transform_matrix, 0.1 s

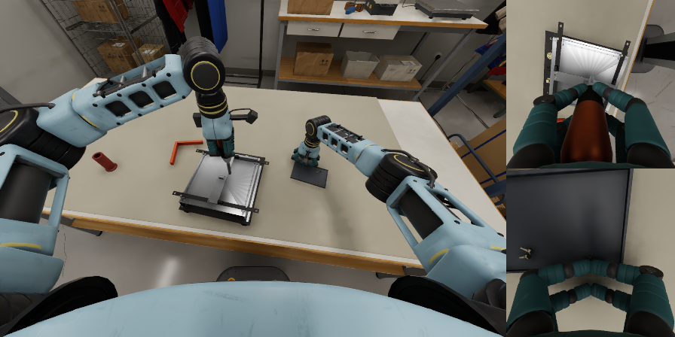R 593 -234 -6, 1 -1 -100, 40 92 0, 0, tips 19 -5 107, 19 5 106, -19 6 109, -19 -6 109. L 433 79 267, 2 -2 -100, -100 -1 -2, 5, tips 21 10 128, 19 -11 129, -19 -3 129, -19 7 130. Base. Head 0 55. Camera 126 0 622, 57 0 -82, 0 -100 0
right matrix: -0.918 0.395 0.009 0.593 0.395 0.918 -0.008 -0.234 -0.012 -0.004 -1.000 -0.006; gripper: 0.000; thumb: 0.019 -0.005 0.107; index: 0.019 0.005 0.106; middle: -0.019 0.006 0.109; ring: -0.019 -0.006 0.109
left matrix: 0.006 -1.000 0.023 0.433 -1.000 -0.006 -0.024 0.079 0.024 -0.023 -0.999 0.267; gripper: 0.005; thumb: 0.021 0.010 0.128; index: 0.019 -0.011 0.129; middle: -0.019 -0.003 0.129; ring: -0.019 0.007 0.130
base: 0.000 0.000 0.000
head: -0.001 0.961

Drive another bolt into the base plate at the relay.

right matrix: -0.918 0.397 0.011 0.594 0.396 0.918 -0.009 -0.235 -0.013 -0.004 -1.000 -0.007; index: 0.019 0.003 0.106; middle: -0.019 0.002 0.106; ring: -0.019 -0.002 0.106
left matrix: 0.005 -1.000 0.020 0.433 -1.000 -0.005 -0.023 0.079 0.023 -0.020 -1.000 0.268; gripper: 0.000; thumb: 0.019 -0.005 0.120; index: 0.019 0.016 0.112; middle: -0.019 0.024 0.109; ring: -0.019 -0.024 0.109
